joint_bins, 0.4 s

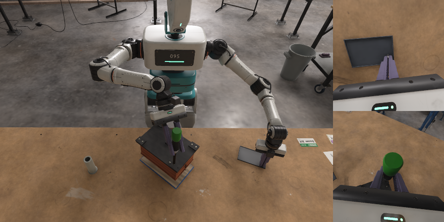R joints 102 20 -87 83 -109 68 -133, 648 -6 1088, 61 24 -75, 36 -93 0, 30. L joints 50 50 -47 65 -121 87 167, 528 477 776, 4 7 -100, 32 94 8, 3. Torso joints 351. Base. Camera 1087 -64 1767, -69 2 -72, 1 100 2

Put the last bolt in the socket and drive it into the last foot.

128 128 128 127 128 128 127 1 133 122 131 106 138 130 112 0 128 128 128 128
